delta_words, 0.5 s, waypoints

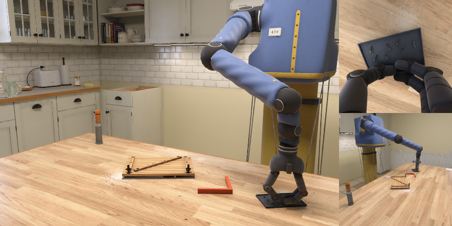R 401 508 998, 0 100 0, 98 0 -19, 0, tips 0 -10 158, 15 8 160, -15 6 159. Base. Camera 523, 0 19 98, 100 0 0

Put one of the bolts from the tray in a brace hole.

R right 1 up 7 away 1 tipaway 0t500502499i500497499m500501501 B500500500
